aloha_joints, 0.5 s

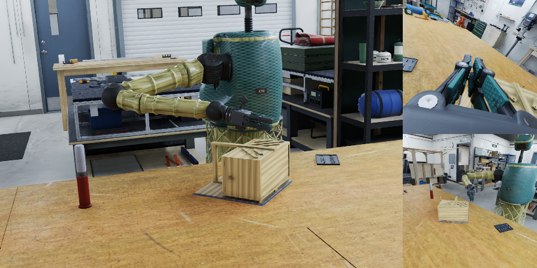R joints 60 74 104 133 -164 -11 -124, 657 -156 216, 65 74 -19, 76 -65 7, 6. Torso joints 608. Base. Camera 2424 -895 626, -94 25 -22, 26 96 -5
[1.044, 1.297, 1.822, 2.317, -2.868, -0.194, -2.161, 0.06, 0.608, 0.000, 0.000, 0.000]

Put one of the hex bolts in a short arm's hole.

[0.630, 1.286, 2.251, 2.266, -2.881, -0.078, -2.205, 0.00, 0.608, 0.000, 0.000, 0.000]
